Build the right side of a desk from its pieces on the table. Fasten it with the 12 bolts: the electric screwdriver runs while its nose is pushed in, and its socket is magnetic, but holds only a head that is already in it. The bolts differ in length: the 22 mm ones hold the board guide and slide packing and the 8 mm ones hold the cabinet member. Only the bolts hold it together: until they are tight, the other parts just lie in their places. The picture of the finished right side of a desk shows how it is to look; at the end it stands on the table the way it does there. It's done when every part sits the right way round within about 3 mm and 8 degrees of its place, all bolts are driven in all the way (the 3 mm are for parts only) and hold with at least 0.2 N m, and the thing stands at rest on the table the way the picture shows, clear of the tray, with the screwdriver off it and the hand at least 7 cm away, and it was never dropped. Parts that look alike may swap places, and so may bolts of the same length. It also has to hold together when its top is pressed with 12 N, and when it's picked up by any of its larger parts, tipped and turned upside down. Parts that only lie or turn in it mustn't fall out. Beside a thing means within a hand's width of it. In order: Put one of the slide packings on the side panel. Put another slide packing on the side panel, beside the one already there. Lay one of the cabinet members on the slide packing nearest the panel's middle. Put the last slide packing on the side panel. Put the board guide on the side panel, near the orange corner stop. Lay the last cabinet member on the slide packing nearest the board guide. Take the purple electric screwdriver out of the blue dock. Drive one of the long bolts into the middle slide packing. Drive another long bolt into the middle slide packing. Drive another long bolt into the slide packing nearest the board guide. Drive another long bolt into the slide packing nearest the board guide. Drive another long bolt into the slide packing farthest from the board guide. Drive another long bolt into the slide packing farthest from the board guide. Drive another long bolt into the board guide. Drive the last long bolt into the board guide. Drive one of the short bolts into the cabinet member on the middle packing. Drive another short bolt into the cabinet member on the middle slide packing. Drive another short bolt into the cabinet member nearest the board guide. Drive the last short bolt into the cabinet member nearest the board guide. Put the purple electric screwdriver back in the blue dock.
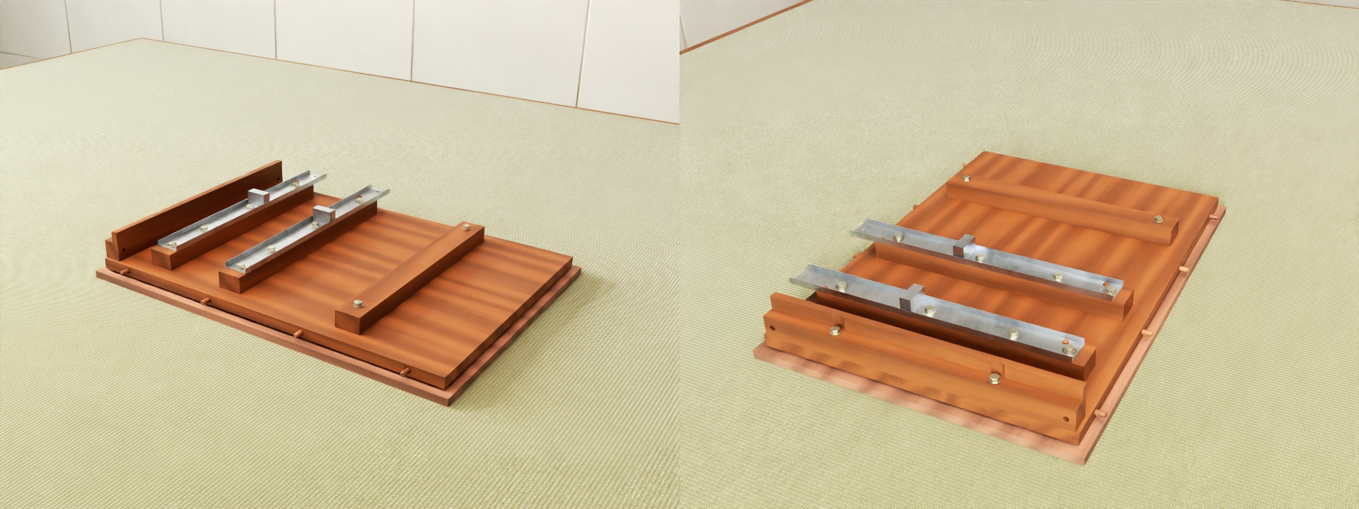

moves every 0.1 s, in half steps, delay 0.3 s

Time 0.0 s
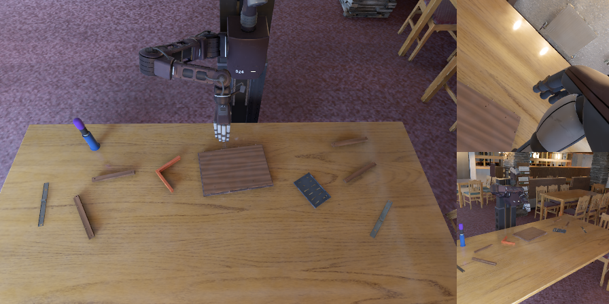C559 R500730413501600500502500400081t513490603i518589604m503590605r489590602l476588586e433681453

R502500502
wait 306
B500503500
B499510500
B498518500
B496526500
B495534500
B495541500
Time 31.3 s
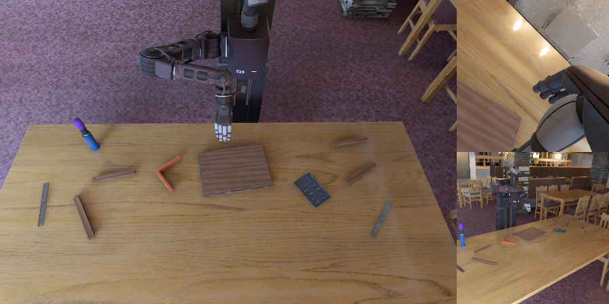C559 R503730413501600501502500400081t513490603i518589604m503590605r489590602l476588586e437681453

B494547500
B493553500
B493558500
B493562500
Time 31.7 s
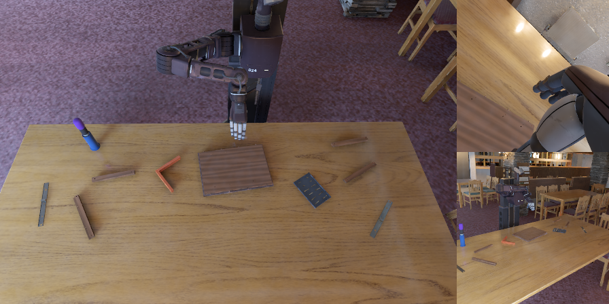C559 R520730416501600500502500400081t513490603i518589604m503590605r489590602l476588586e453681455

B492566501
B491569501
B491571500
R502498502 B491573500
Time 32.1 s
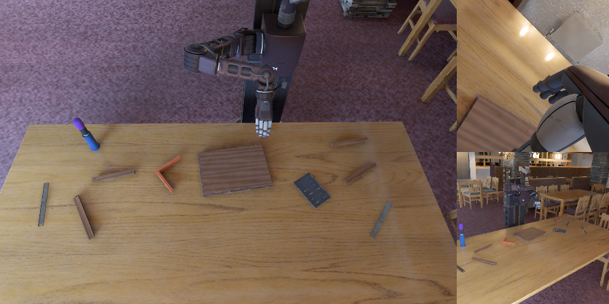C559 R546730420501600500502500400081t513490603i518589604m503590605r489590602l476588586e479681459

B491574500
B491573500
B491571500
B491569500
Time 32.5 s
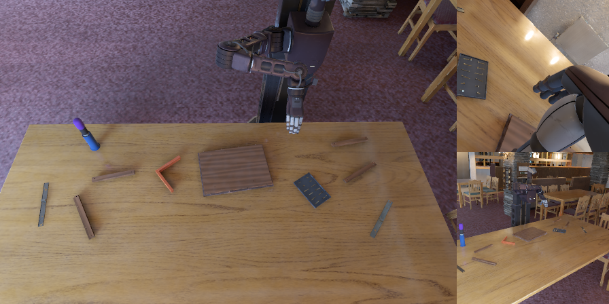C559 R581730425501600500502500400081t513490603i518589604m503590605r489590602l476588586e510681464

B492565500
B492562500
B493557500
B493552501
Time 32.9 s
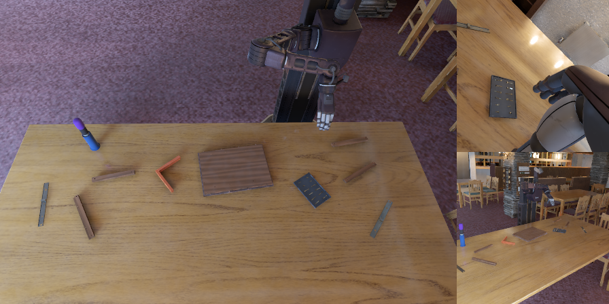C559 R606730428501600500502500400081t513490603i518589604m503590605r489590602l476588586e539681468

B494546501
B495538500
B496531500
B497524500
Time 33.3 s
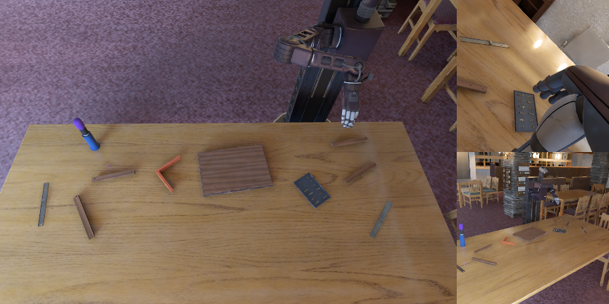C559 R631730432501600500503500400081t513490603i518589604m503590605r489590602l476588586e561681471

B498517500
B499508500
hold
hold
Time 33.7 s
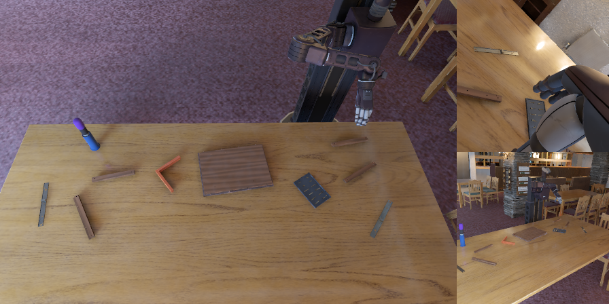C559 R640730433501600500503500400081t513490603i518589604m503590605r489590602l476588586e572681473

hold
hold
hold
hold
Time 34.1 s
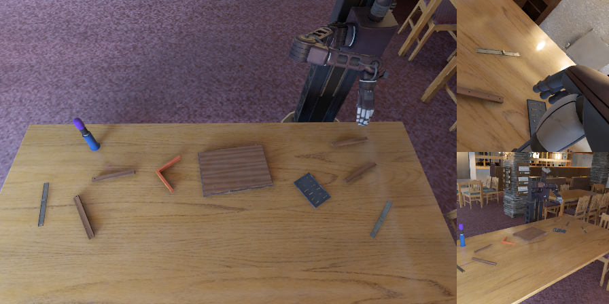C559 R639730433501600500503500400081t513490603i518589604m503590605r489590602l476588586e572681473

hold
hold
hold
hold
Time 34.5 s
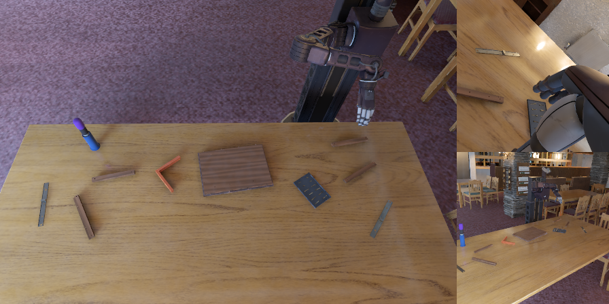C559 R640730433501600500503500400081t513490603i518589604m503590605r489590602l476588586e573681473

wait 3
Ri501500500r500493501l500499501
Rm501500500r500468497l501483506
Ri502500500m502500500r501447475l505457499
Rr502456458l506448476
Rr501479463l504467460
Rr500498480
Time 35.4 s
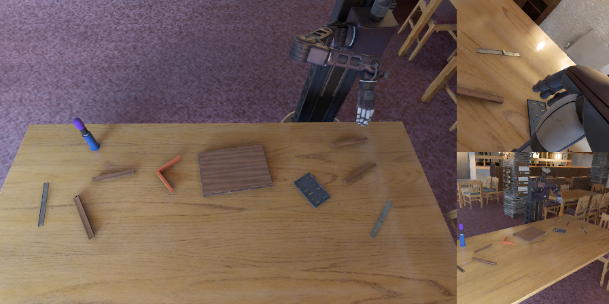C559 R640730433501600500503500400081t513490603i519589604m504590605r490554596l478566592e573681473

Rr500500492l500501485
Rr501500496
Rr501500498
Rt500501501i500498501m500499500r500500499
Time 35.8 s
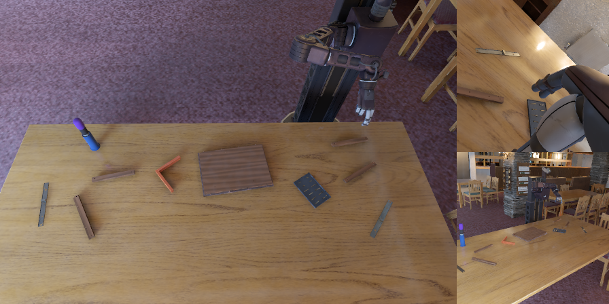C559 R640730433501600500503500400081t513489603i520589604m505590605r491534559l482533553e573681473

R504504498500498500500t500504501i500496501m500498500r500500499
R504514494500494500500t500509503i500493502m500495501r500500498l500500498e498502500
R508530488502488500500t500519504i500489502m500490501r500500497e500500500
R510544480502480498500t501531502i499484502m500484500l501500498e500502498
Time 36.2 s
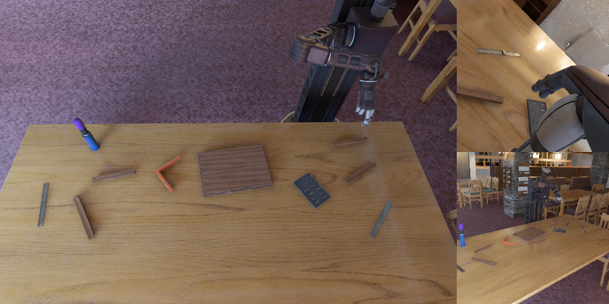C559 R640730433501600500503500400081t513490603i520587605m505589605r492534556l482533550e573681473

R512558474502474498500t501527500i499485500m500486499r500500498l501501498
R512570468502470498500t501527496i499486499m500486498r500500498
R513580464500466500500t501517493i500483496m500483497r500500498l500500498
R515586460498462500500t499487499i501500499m500497501r500500502l500499502
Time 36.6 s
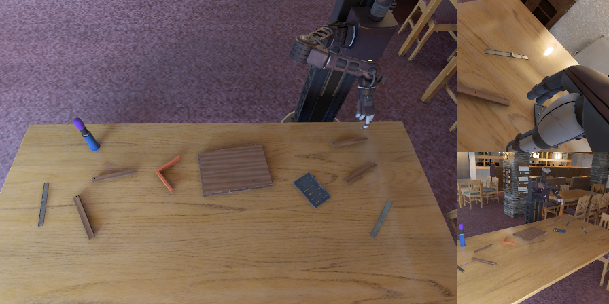C559 R641738429502600502515502401039t513520607i519570607m505573606r492534553l482533548e573682472

R515582462496464500500t499478501i501508500m500504501r500500502l500499503e508544484
R514572468496468500500
R510552478496476500500r500500502
R508532488496484500500l500500501
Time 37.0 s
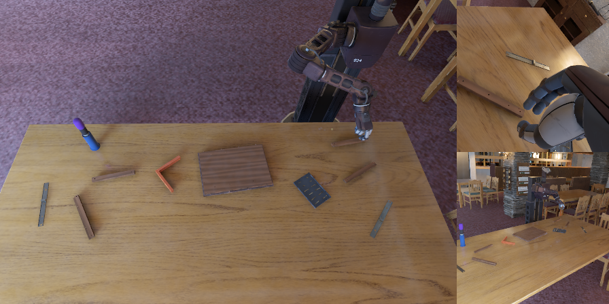C559 R644756421501600502540502408037t513516605i520566606m505566605r492534554l482533549e574692468

R504516496
hold
hold
hold
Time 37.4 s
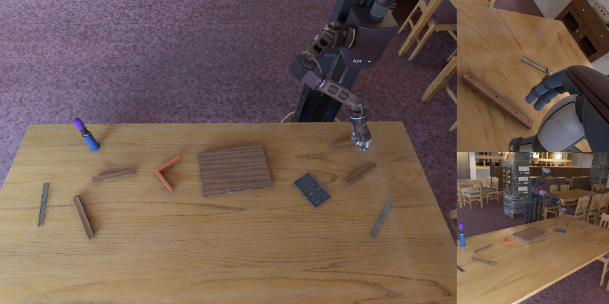C559 R645762418501600501549500413044t513512605i520568606m505567605r492534555l482533550e575696466

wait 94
Ri500499500
R506504498
R510514492t500501500i500498500m500498500
R520530480t500505500
R528548468500498500500t500510499i500496499m500496499r500500498l500500498
R535564455t501516497i499492498m500493498l501500498
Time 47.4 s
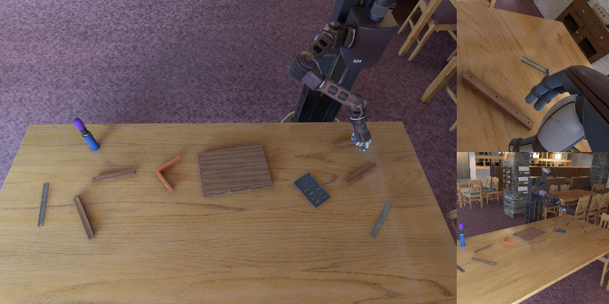C559 R646763418501600500549500413043t513511605i520567606m505567605r492534555l482533550e576697465

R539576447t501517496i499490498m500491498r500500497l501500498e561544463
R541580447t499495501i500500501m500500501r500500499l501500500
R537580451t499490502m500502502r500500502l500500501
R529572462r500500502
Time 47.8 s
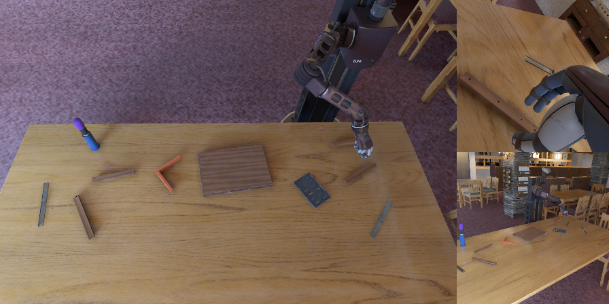C559 R652775410501600501549501413020t514527602i519559604m505559603r492534553l482533548e585704459

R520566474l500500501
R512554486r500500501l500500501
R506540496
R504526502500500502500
